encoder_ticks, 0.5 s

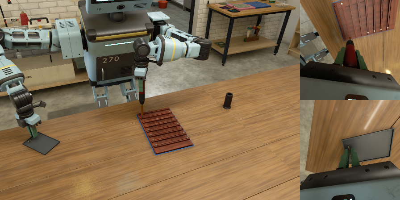R joints 20 105 -30 117 -93 50 -107, 325 -506 788, 0 1 -100, 75 66 0, 9. L joints 117 21 -81 118 -86 98 -22, 375 36 967, 0 0 -100, 87 -49 0, 30. Torso joints 397. Base. Camera 1350 -306 1604, -76 30 -57, 36 93 1
2278,3245,1701,3379,994,2612,835,9,3379,2284,1126,3395,1066,3160,1802,30,397,0,0,2048

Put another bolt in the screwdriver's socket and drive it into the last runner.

2278,3245,1701,3380,994,2611,836,10,3376,2285,1124,3397,1063,3158,1802,0,398,0,0,2048
